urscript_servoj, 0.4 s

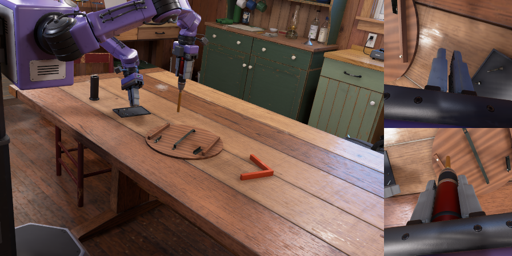R joints 119 24 52 78 -31 -89 -121, 583 -153 246, -1 0 -100, 13 -99 0, 31. L joints 90 31 61 86 -28 -53 49, 486 29 74, -20 -60 -77, -23 80 -56, 10. Torso joints 758. Base. Camera -372 -1288 639, 62 68 -38, 76 -63 12
servoj([2.0804, 0.4209, 0.9095, 1.3573, -0.5465, -1.5469, -2.1175]) # right
rq_move(171) # right
servoj([1.5666, 0.5430, 1.0624, 1.4935, -0.4842, -0.9264, 0.8509]) # left
rq_move(229) # left
set_torso([0.758])
set_base([0.000, 0.000, 0.0000])

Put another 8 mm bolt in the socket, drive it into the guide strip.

servoj([1.9067, 0.3812, 0.9136, 1.0594, -0.5709, -1.5487, -2.3404]) # right
rq_move(255) # right
servoj([1.7469, 0.5524, 0.9068, 1.7257, -0.9621, -0.7067, 0.7798]) # left
rq_move(228) # left
set_base([0.000, 0.000, -0.0002])
